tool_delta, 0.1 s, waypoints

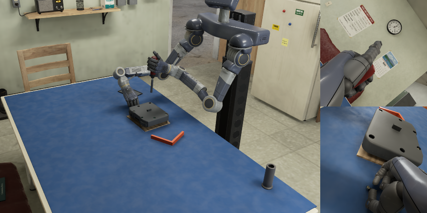R -129 965 1878, 21 97 11, 46 0 -89, 2, tips 18 34 106, 18 60 108, 6 43 74, -10 40 66, -21 39 60. L -69 633 1860, -91 -32 25, 17 26 95, 0, tips 69 -94 79, 21 -47 90, 5 -36 80, -11 -30 66, -27 -39 73. Base. Camera 1728, 1 45 89, 100 -2 0

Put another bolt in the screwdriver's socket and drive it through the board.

R498499506500500499499t500499499i500500500m500500500r500500500l500500500 L500500500500499500501t496499502i500502495m500498495r499498496l500500498 B500499500
